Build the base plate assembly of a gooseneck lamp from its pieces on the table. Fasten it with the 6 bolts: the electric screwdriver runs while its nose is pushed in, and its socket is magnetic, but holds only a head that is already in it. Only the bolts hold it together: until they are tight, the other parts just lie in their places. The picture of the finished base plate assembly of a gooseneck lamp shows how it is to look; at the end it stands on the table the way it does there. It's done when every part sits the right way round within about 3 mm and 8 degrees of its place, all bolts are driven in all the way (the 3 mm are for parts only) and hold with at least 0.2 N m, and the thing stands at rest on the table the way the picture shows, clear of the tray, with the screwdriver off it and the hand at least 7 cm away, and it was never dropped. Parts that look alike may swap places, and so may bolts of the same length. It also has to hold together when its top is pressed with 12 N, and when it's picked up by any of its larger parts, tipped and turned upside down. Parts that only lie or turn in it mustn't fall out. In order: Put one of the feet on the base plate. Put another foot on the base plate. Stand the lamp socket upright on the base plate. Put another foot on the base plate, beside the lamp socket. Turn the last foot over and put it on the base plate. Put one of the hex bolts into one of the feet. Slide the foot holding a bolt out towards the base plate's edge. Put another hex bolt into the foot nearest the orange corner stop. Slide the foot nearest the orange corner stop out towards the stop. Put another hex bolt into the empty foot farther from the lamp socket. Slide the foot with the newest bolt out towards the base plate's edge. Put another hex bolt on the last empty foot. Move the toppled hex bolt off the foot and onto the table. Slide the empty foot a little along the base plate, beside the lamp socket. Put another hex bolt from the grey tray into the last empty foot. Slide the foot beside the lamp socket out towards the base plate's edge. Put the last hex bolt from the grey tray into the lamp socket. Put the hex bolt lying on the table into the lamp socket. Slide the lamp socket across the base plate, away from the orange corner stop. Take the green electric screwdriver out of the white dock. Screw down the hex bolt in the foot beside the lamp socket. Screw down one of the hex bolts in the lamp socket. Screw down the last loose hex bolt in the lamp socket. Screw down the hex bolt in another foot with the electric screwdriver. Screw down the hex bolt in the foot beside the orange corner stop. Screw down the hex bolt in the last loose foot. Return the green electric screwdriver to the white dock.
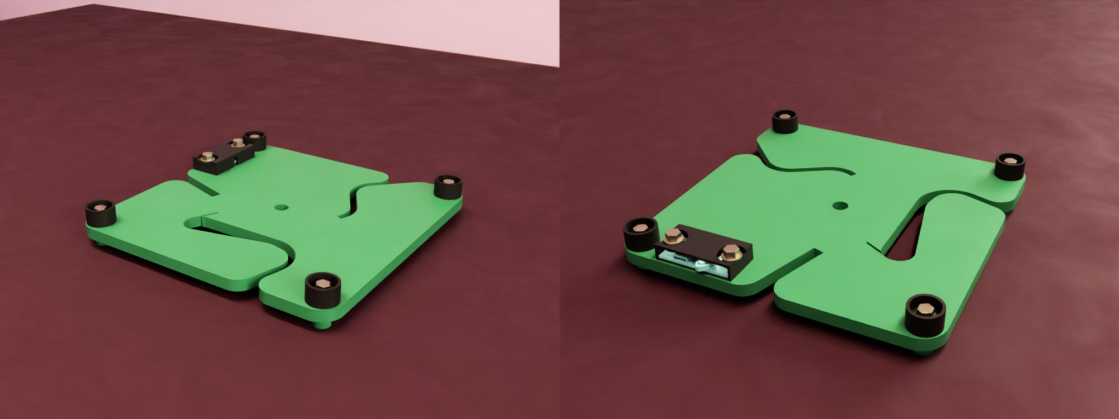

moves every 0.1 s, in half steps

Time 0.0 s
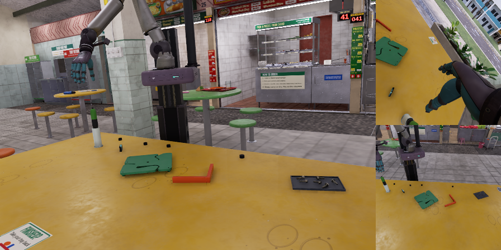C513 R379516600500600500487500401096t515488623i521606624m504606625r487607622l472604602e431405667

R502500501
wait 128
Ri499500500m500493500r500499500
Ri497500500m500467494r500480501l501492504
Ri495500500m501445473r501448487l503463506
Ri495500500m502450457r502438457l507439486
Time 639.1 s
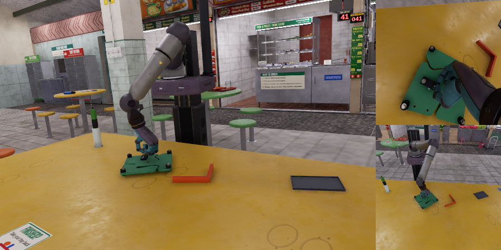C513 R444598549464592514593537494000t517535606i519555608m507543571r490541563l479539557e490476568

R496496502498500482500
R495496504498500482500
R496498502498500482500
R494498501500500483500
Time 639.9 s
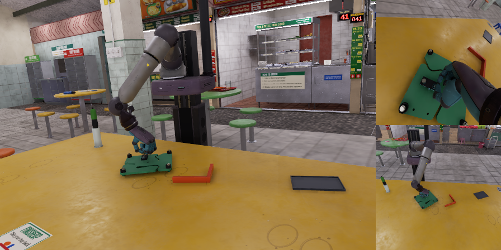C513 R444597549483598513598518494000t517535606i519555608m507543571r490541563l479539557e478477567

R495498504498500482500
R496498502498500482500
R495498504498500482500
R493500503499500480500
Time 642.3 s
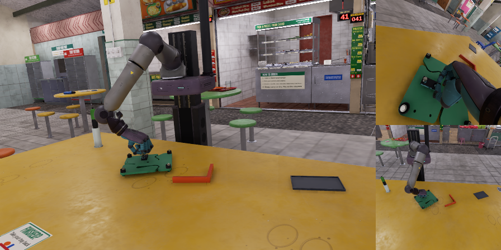C513 R443598549509599512600492494000t517536606i519555608m507543571r490541563l479539557e462483567

R498506503
Rt500497500i499504500m500500501r500500501l500500501
Rt499491501i498511500m500500502r500499502l500500502
Rt499487501i498515500m500500503r500499502
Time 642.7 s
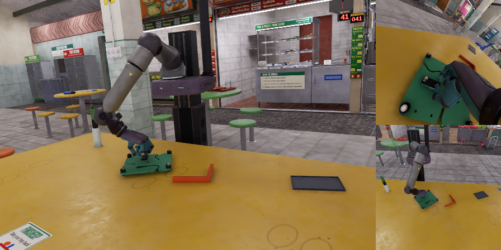C513 R443599549511599512599490494008t517530606i518563608m507543573r490540565l479539559e460485567

Ri499512500r500500502
Rt500494501r500500501
Rt500498500i500502500
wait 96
R501500503
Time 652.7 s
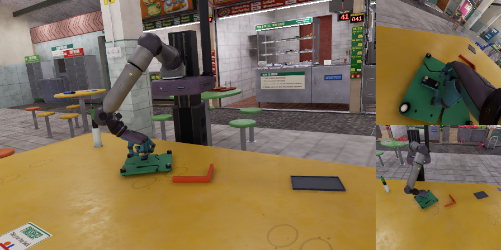C513 R443599549511599512599490494020t517522607i517572608m507543574r490540566l479539559e460485567

R502502508496498502500
R502506516494496506500
R501508520489494509500
R500510524488492511500
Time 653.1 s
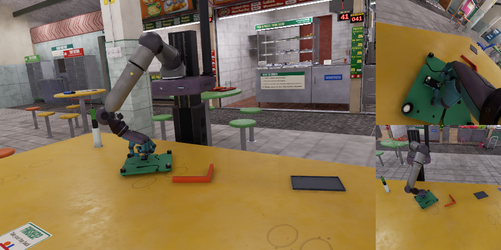C513 R443600551508599508600493497020t517522607i517572608m507543574r490540566l479539559e462484567

R502510526485492512500
R504512527485492512500
R503514521488494511500
R503516514
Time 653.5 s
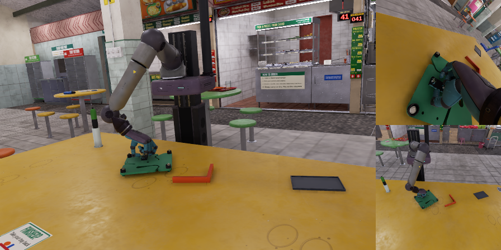C513 R443602554501600501600499501020t517522607i517572608m507543574r490540566l479539559e464481567

R502514508495496504500
hold
hold
R499500502500500500500t500504500i500496500
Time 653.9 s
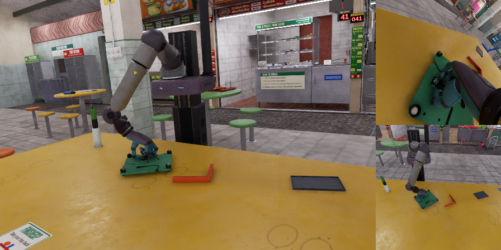C513 R443604554500600500600500502020t517522607i517572608m507543574r490540566l479539559e464481567

Rt501505500i501495500
Ri501495500
Ri500495500
Ri500495500
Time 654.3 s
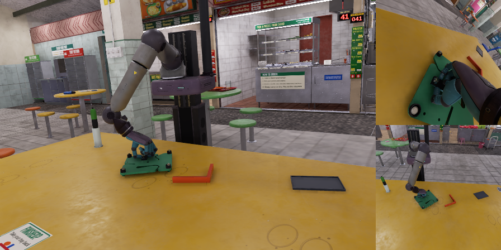C513 R443604554500600500600500502012t518527607i517565608m507543574r490540566l479539559e464481567

Rt500502499i500495500
Rt499499499i500499499
Rt500500499m500500498r500500499l500500499
Rt500502499i500498499m500500497r500500498l500500498
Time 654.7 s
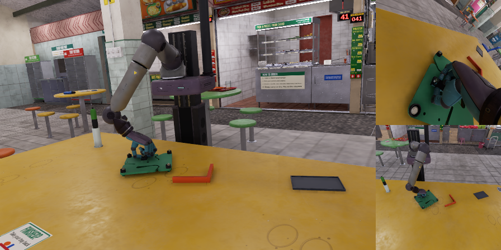C513 R443604554500600500600500502012t517527606i518564607m507543573r490540565l479539559e464481567

Rr500500497
Rm500500498r500501498
hold
Rl500500499
R492500502r500500499
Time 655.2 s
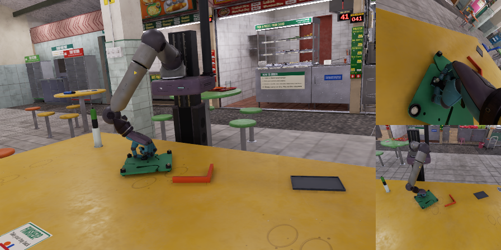C513 R443604554500600500600500502010t517528606i518563608m507543571r490541563l478539557e464481567

R480500501
R466500501500498500500
R457498500
R452498496500496500500
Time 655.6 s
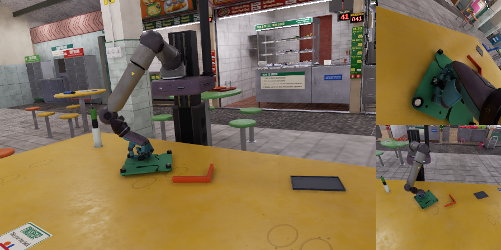C513 R440604554500600500600500503010t517528606i518563608m507543571r490541562l478539556e462483567

R450498495
R450498492500496500500
R450498492m500500499
R457498495
